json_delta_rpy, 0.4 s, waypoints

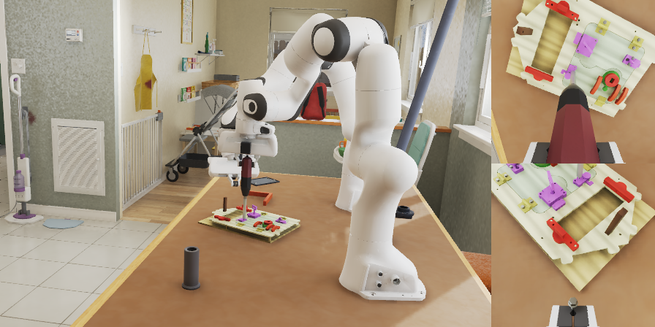R 530 -201 100, -24 64 -73, 92 39 4, 2. L 454 15 232, 1 -2 -100, -100 0 -1, 34. Camera 208 1623 590, 15 -96 -22, -99 -16 4

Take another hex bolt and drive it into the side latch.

{"right": {"position": {"x": 3.3, "y": 68.2, "z": -22.5}, "rotation": {"roll": 6.6, "pitch": 4.9, "yaw": -2.3}, "grip": 0.00}, "left": {"position": {"x": 0.0, "y": -0.9, "z": -1.9}, "rotation": {"roll": 0.6, "pitch": 0.6, "yaw": -0.1}, "grip": 0.00}}
